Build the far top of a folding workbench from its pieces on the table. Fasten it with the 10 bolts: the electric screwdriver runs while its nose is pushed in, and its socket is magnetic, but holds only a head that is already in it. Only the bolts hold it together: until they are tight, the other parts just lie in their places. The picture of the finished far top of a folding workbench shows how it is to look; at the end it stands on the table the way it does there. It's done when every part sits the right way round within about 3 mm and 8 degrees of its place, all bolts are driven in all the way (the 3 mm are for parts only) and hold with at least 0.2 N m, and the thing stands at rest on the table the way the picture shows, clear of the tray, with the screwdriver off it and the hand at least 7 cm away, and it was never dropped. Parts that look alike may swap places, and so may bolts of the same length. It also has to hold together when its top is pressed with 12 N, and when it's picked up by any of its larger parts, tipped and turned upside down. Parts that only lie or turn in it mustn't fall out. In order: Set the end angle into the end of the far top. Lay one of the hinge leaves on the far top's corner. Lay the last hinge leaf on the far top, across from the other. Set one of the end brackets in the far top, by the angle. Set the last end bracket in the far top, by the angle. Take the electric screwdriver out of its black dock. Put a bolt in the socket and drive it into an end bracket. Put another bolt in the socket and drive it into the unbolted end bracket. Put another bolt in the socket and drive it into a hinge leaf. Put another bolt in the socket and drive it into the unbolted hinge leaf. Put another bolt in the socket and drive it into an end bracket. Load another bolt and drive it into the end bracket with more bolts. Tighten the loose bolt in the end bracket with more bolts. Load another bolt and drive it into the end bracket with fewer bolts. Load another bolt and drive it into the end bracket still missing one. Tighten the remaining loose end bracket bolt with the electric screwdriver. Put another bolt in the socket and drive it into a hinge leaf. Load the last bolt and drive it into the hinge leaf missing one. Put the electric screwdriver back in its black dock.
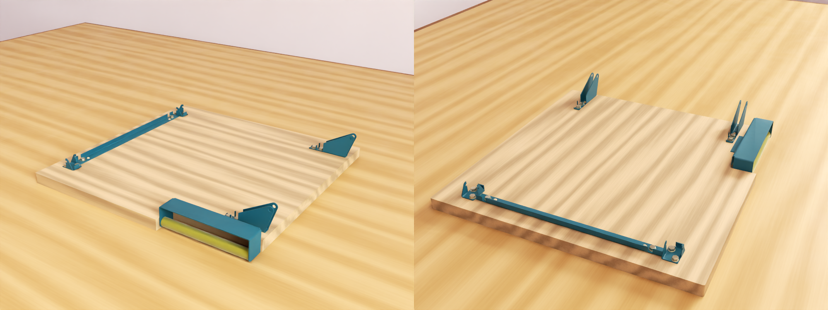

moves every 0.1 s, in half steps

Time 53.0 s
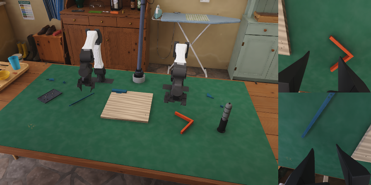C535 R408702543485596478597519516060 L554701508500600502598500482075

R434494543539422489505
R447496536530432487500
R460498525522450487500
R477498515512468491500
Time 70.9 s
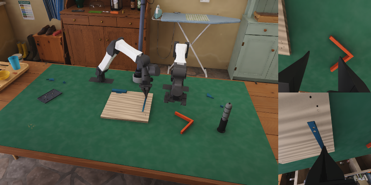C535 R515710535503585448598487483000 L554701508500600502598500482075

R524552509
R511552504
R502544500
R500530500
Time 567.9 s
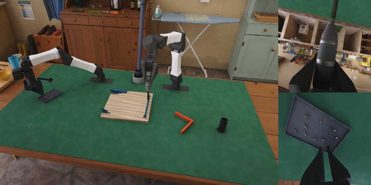C535 R324719557495600498513499401014 L509653488485553416599502483035

L405434578483518514500
L408434584485518514500
L413434589485518514500
L417436596485518514500
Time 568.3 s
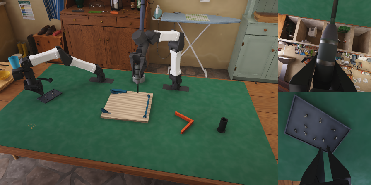C535 R324719557495600498513499401014 L494651504475552419596502471035

L421436599485520516500
L426434602485520518500
L433434605487520517500
L438436610488520519500
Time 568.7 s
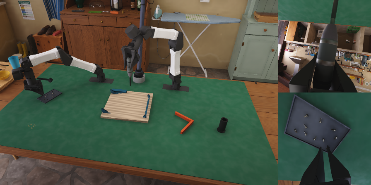C535 R324719557495600498513499401014 L482649522463551422591501458035

L444438610488520519500
L452438609490518519500
L467444591492514518500
L476448569492510518500
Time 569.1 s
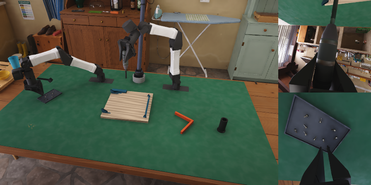C535 R324719557495600498513499401014 L475647540453550427585502447035

L484450540
hold
hold
hold
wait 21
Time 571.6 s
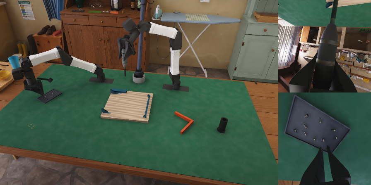C535 R324719557495600498513499401014 L473646545451549428583502445035

R502508500
R502512500500498500500
R502518500
R506526499
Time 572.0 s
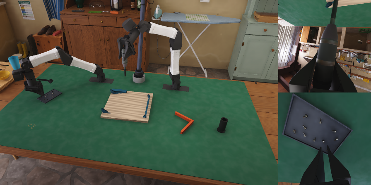C535 R324721557495600498513499401014 L473646545451549428583502445035

R506526499500498500500
R502520500
R500512498
R499508496
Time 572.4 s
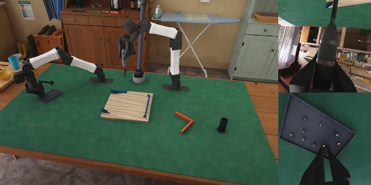C535 R325725558496600499513499401013 L473646545451549428583502445035

R498508498
R499508496
R501508494
hold
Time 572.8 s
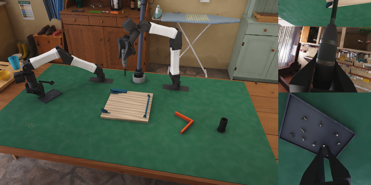C535 R325725558495600498513499401013 L473646545451549428583502445035

hold
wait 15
R499508496500498500503
R500504498500498500503
R501500496500500500495
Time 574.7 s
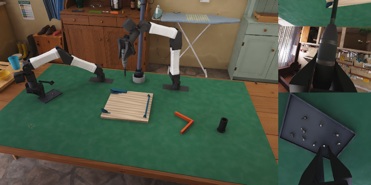C535 R325725558496600499514499401016 L473646545451549428583502445035

R501506496
R502510498
R502512498
hold
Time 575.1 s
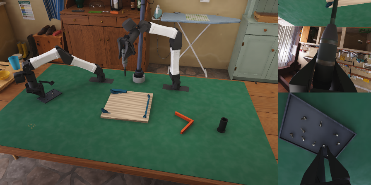C535 R325725558495600498514499401012 L473646545451549428584502445035

R503510497502500498488
hold
hold
hold
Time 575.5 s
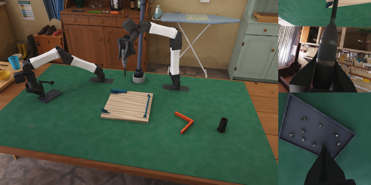C535 R325725558496600499514499401001 L473646545451549428583502445035

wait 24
R500504500
R500494500
R506478490498498500500
R513462483496498501500
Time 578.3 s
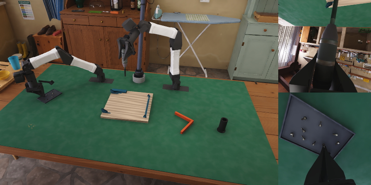C535 R326723557496600499514499401001 L473646545451549428584502445035

R528458469493498497500
R550460450490498492500
R571464433487496488500
R585468422485494489500
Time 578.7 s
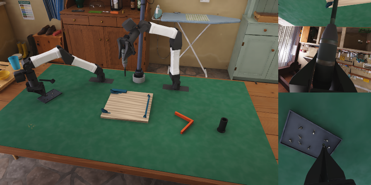C535 R333718550501600494515494401001 L473646545451549428583502445035

R595472422485494487500
R603474426486494483500
R606476434487496480500
R608478440487496480500
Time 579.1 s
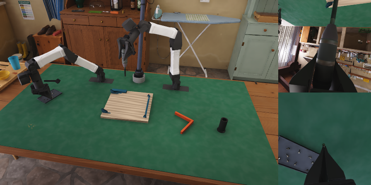C535 R350714537510598486517484403001 L473646545451549428584502445035

R615476444489494480500
R616476448491494479500
R619474453491494479500
R620474459493494479500
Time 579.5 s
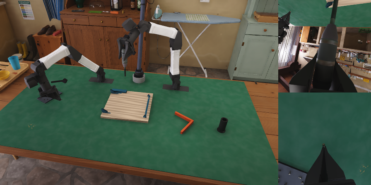C535 R370711528523595481518477404001 L473646545451549428583502445035

R622474467495494477500
R623476473497494476500
R625476481497494476500
R628474486498494474500
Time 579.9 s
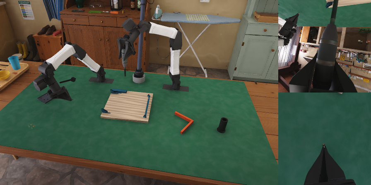C535 R391707523537591481518473406001 L473646545451549428584502445035

R629472492500494473500
R629474498502494473500
R626474507504494472500
R626476515506494472500
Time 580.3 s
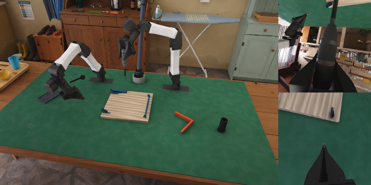C535 R413703523552584483517471406001 L473646545451549428583502445035

R624474522509494474500
R623474528510492473500
R620472535512492473500
R618470544514492472500
